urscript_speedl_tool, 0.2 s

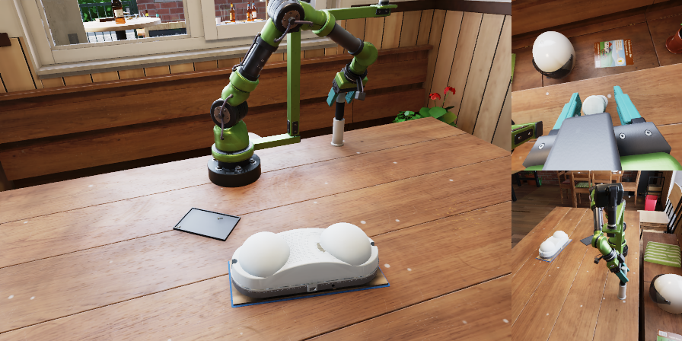R 276 390 1187, -18 81 56, 95 0 30, 62. Camera 556, -2 49 87, 100 5 0

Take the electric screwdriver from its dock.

speedl(in_tool([-0.002, 0.000, 0.035, 0.00, 0.00, 0.00]), a=5)
rq_move(87)
